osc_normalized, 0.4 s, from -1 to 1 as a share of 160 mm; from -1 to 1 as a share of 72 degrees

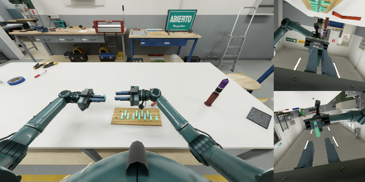R 486 109 173, 0 100 -3, -100 -1 -5, 27. L 492 196 143, 0 -100 -8, 100 -1 5, 10. Base. Head 0 42. Camera 113 0 547, 74 0 -67, 0 -100 0

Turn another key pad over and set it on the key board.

[0.015, 0.102, 0.029, 0.038, 0.037, 0.001, 0.52, -0.013, -0.164, 0.026, -0.045, 0.033, 0.004, 1.00, 0.000, 0.000, 0.000, 0.000, 0.000]
